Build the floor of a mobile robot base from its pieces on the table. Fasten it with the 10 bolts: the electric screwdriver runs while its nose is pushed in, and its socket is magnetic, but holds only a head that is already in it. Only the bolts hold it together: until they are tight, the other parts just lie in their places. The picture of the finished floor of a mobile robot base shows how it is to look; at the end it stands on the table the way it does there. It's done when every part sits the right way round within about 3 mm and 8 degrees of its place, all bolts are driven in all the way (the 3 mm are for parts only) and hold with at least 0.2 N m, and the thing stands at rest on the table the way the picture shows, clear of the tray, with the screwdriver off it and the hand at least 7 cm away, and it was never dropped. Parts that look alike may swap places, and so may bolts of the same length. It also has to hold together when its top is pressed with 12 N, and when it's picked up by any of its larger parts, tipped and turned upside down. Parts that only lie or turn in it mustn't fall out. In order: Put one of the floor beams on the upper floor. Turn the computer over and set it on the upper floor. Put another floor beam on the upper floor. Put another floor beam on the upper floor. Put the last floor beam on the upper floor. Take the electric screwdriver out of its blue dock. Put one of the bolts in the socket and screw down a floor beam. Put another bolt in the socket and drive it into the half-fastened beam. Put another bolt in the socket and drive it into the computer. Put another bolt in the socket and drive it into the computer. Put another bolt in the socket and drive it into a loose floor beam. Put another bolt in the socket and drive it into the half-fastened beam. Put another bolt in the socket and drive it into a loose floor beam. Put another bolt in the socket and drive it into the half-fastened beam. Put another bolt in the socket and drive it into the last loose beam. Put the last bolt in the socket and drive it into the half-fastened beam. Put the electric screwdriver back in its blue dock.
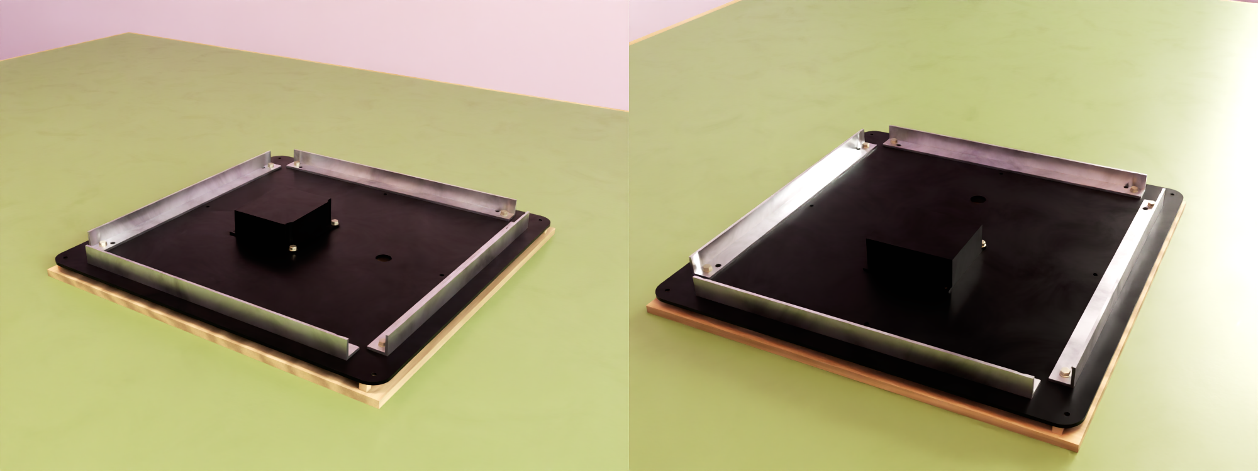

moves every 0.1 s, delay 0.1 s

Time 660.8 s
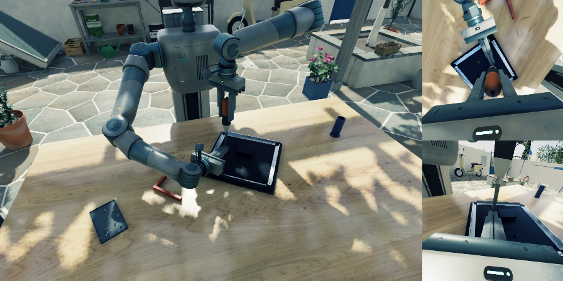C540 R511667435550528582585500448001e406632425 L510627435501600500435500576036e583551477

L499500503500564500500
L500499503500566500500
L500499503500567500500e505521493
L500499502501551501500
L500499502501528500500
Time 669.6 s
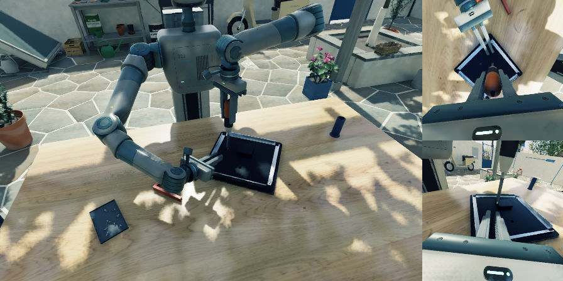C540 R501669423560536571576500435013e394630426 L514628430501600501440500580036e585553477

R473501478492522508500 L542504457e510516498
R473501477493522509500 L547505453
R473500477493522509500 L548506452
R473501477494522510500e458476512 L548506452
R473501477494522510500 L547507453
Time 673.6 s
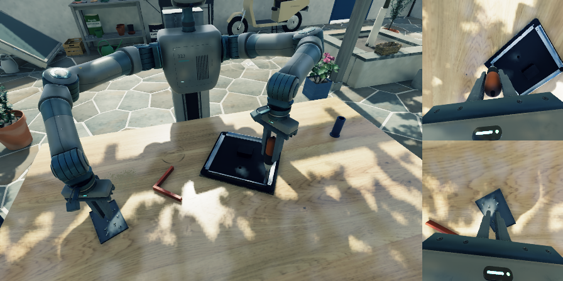C540 R404674357501600508400500503013e371586429 L547642395501600501439500580036e587569470

R494518498
R498516500
R499512501500501501500
hold
hold
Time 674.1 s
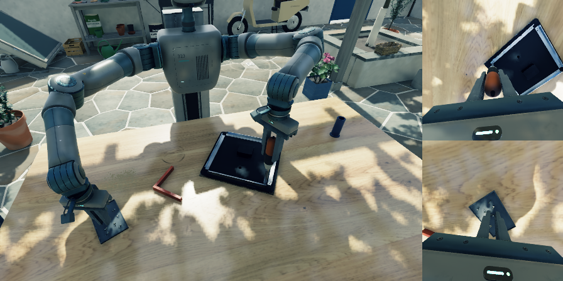C540 R402680356501599511400500507013e373591427 L547642395501600501439500580036e587569470

hold
hold
hold
hold
hold
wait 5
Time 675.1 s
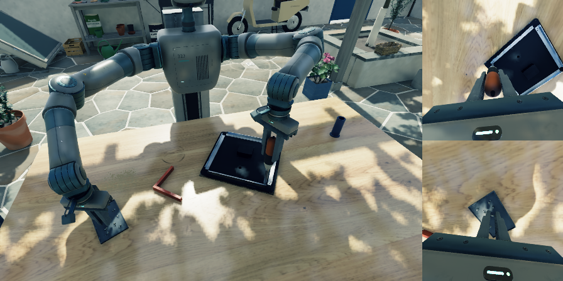C540 R402680356501599511400500507013e373591427 L547642395501600501439500580036e587569470

hold
hold
hold
hold
hold
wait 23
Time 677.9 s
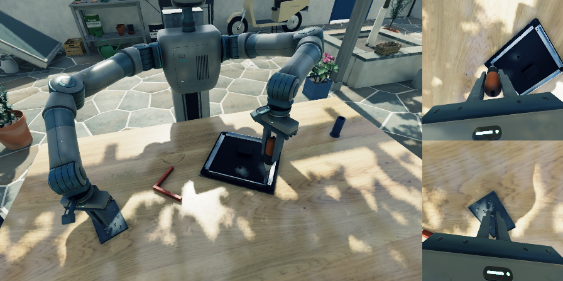C540 R402680356501599511400500507013e373591427 L547642395501600501439500580036e587569470

hold
hold
hold
hold
hold
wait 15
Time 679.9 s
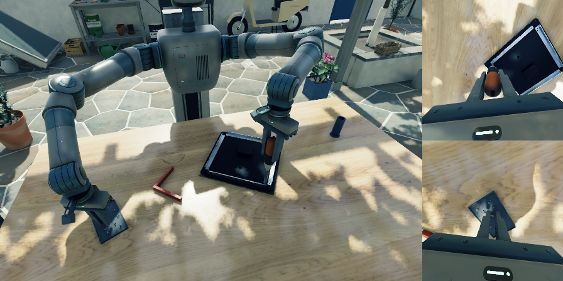C540 R402680356501599511400500507013e373591427 L547642395501600501439500580036e587569470

R501500501 L499498501
R501502501 L498499499
R501505500500501500500 L498500498
R501507499
R501508499 L500499499
R501508499500501500500 L500499500
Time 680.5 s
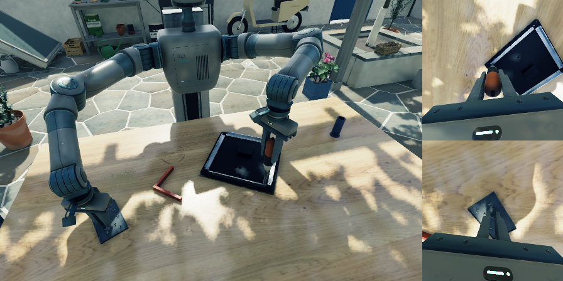C540 R403683356501599511400500508013e375593427 L546642394501600501439500580036e586570470

R501507500 L500500501
R500505501
L500501502
R500500502499500500500
L500500501
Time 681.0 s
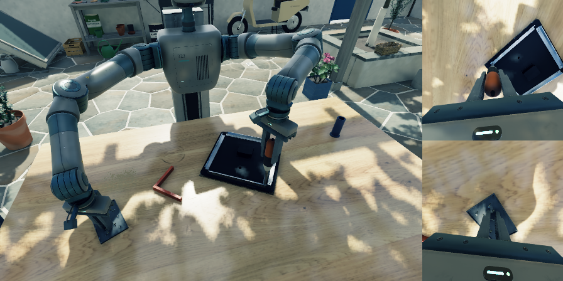C540 R403685355501599510400500509013e375594426 L546643394501600501440500580036e586570469

hold
hold
hold
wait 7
L501498501499500501500
hold
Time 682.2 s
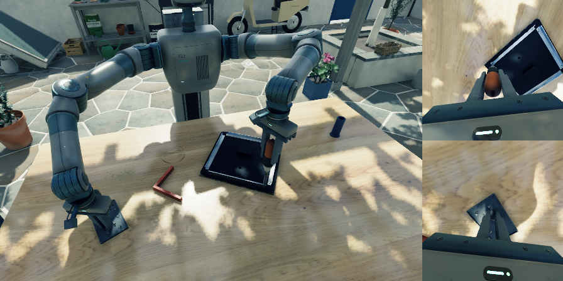C540 R403685355501599510400500509013e375594426 L546644394501600501439500580036e585570469

hold
L500498501
hold
hold
hold
hold
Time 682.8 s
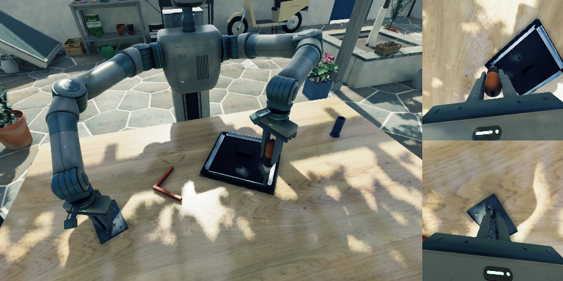C540 R403685355501599510400500509013e375594426 L546644394501600501439500580036e586570470

hold
hold
hold
R500500502500500500487 L500499501
L500502501
L500506502
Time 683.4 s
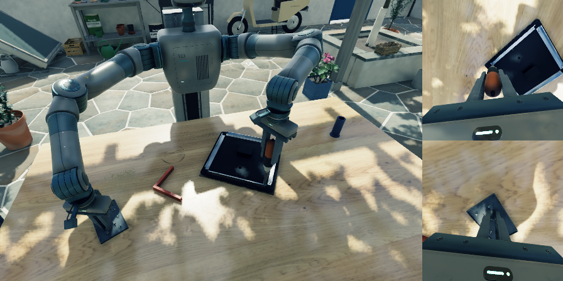C540 R403685355501599510400500509001e375594426 L546644394501600501439500580036e586571469

L500506502
L500506501
L500505501
L500505501
R501500501
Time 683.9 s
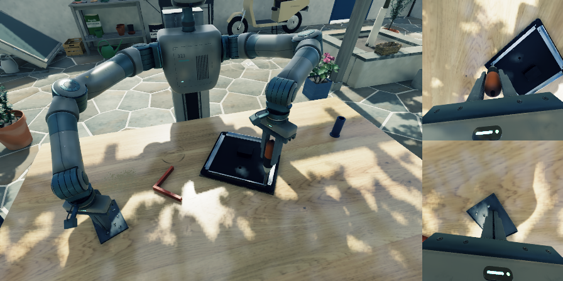C540 R403685355501600510400500509002e375594426 L546645394501600500439500580036e586571469

L500505501
hold
hold
hold
hold
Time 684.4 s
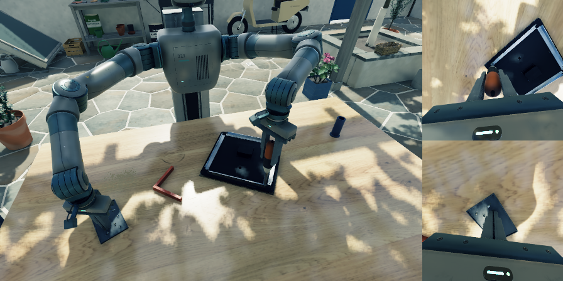C540 R403685355501599510400500509002e375594426 L546645394501600500439500580036e586571469

L500505501
hold
hold
hold
hold
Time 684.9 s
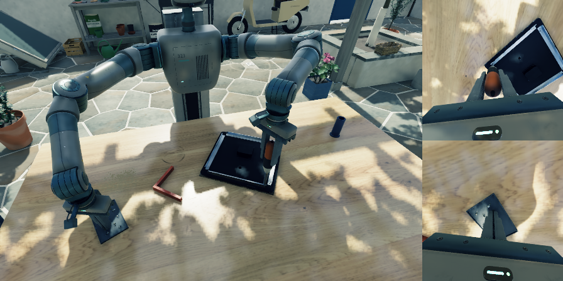C540 R403685355501599510400500509002e375594426 L546645394501600500439500580036e586572469

L501504501
hold
hold
hold
hold
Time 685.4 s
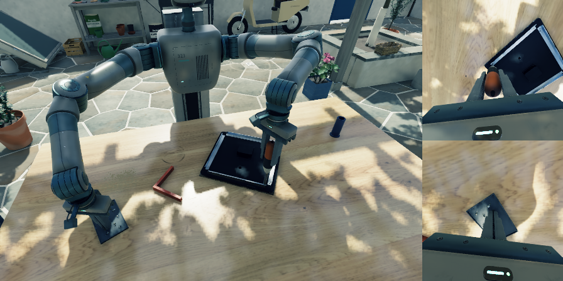C540 R403685355501599510400500509002e375594426 L546646394501600501439500580036e586572469

hold
hold
hold
hold
hold
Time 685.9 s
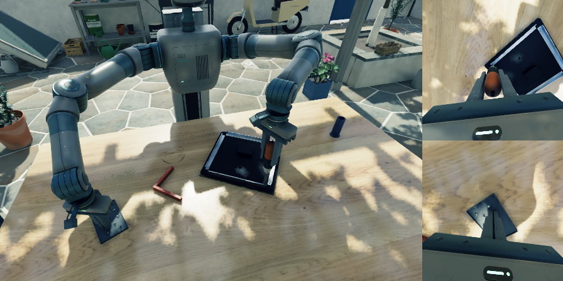C540 R403685355501599510400500509002e375594426 L546646394501600501439500580036e586572469

hold
L500503501
hold
hold
hold
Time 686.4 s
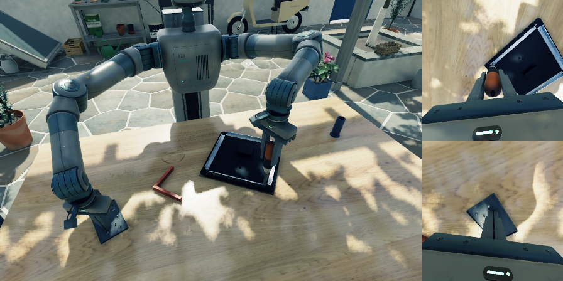C540 R403685355501599510400500509002e375594426 L546646394501600500439500579036e586572469

hold
hold
hold
hold
hold
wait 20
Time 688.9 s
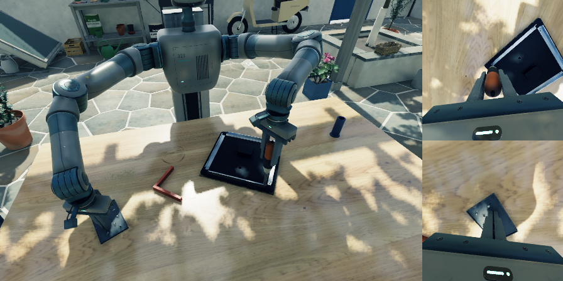C540 R403685355501599510400500509002e375594426 L546646394501600500439500580036e586572469

hold
hold
hold
hold
hold
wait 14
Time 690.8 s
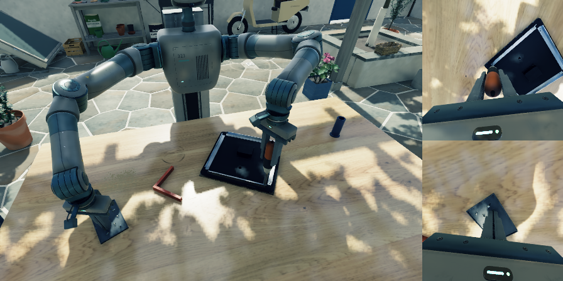C540 R403685355501599510400500509002e375594426 L546646394501600500439500580036e586572469

hold
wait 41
R501499501
R501496501 L500501501
R501490501 L500499501
R500482501 L501495502
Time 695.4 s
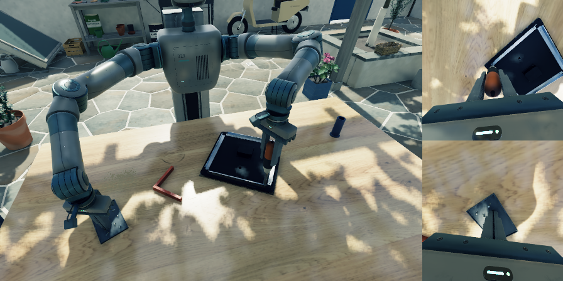C540 R403684355501599510400500509002e375594426 L546646394501600501439500580036e586572469

R502476503499499500500 L501489502
R506473506498496500500e497482502 L501481502
R512475509496492500500 L500471502500501500500
R518480512494488500500 L498465504499502500500
R524487515491484500500 L495467507500504500500
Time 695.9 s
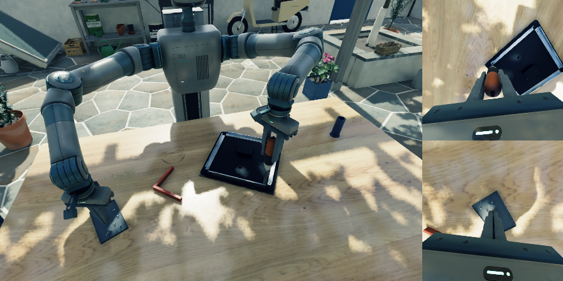C540 R406675357500600506400500502002e371586429 L546638394500600500440500580036e586568470

R529492518489481499500 L493471510500506500500
R533495520488479498500 L492477512500507500500
R534497522488479497500 L491481514500509500500
R535498522488478496500 L490485516500510500500
R536499523488478496500 L489487516500510500500
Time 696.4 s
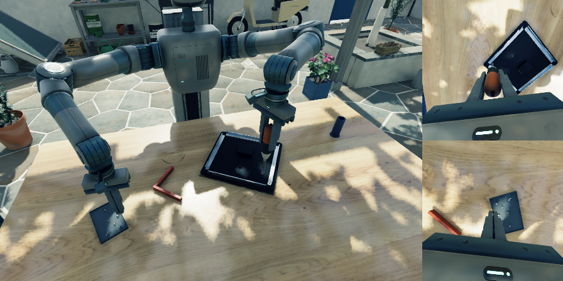C540 R418673365503599490404500473002e363581433 L543629399500600500449500586036e586563472

R535499523489478495500e488498508 L488487516500510500500
R536498523489478494500 L487487516500510500500e497492502
R536497523489478494500 L487488517500510500500
R537496524489478493500 L487489517500510500500
R538496524490478492500 L488490516500510500500
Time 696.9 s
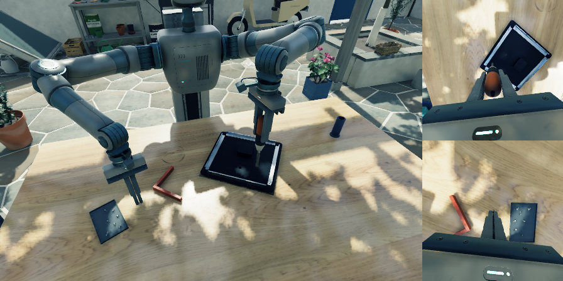C540 R432673374515596477417500445002e357580437 L537625405501600500462500592036e587560474

R538496525490478491500 L489490515500510500500
R538497525491478491500 L489491515501510500500
R538497525491477490500 L488491515501510500500
R537496525492477490500e494510503 L488491516500510500500
R536496525492478489500 L488491516500510500500
